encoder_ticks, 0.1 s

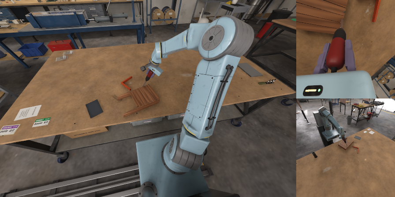R joints 31 28 41 104 -11 46 36, 575 57 226, 21 34 -92, 66 65 39, 30. Torso joints 455. Base. Camera 14 170 675, 60 -12 -79, -20 -98 0
2399,2362,2513,3235,1927,2572,2454,30,455,0,0,2048

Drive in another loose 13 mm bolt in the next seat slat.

2373,2366,2506,3172,1863,2669,2474,0,456,0,0,2048
